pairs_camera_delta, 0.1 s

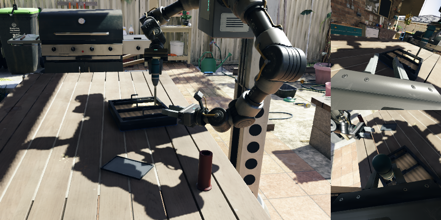R -46 -177 1460, -3 86 -51, -100 -2 2, 36. L 13 -1 1211, -85 -17 50, 53 -29 80, 40. Base. Camera 543, 2 -94 -34

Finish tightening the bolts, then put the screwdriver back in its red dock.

R: position x=+0 y=-2 z=+0 rotation rx=-0.2 ry=-0.1 rz=+0.2 grip=-10 | L: position x=+1 y=+0 z=+0 rotation rx=+0.0 ry=+0.0 rz=+0.1 | base forward=+0 left=+0 turn_left=+0.0
